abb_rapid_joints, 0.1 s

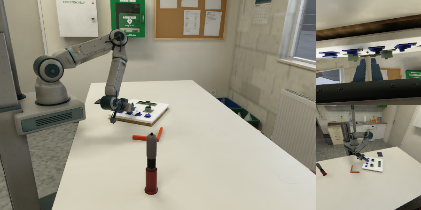R joints 1 68 -35 140 -47 -102 -172, 459 -94 70, 83 35 -44, -39 92 0, 12. Torso joints 548. Base. Camera -253 -1186 569, 60 72 -34, 77 -64 2
MoveAbsJ [1.3,67.5,-34.8,139.7,-47.0,-101.7,-172.4], vmax, fine, tool0;
g_MoveTo 12.2;
Set_torso [548.0];
Set_base [0.0,0.0,0.0];

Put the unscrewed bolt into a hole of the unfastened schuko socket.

MoveAbsJ [0.7,67.4,-34.1,138.7,-45.9,-100.5,-171.7], vmax, fine, tool0;
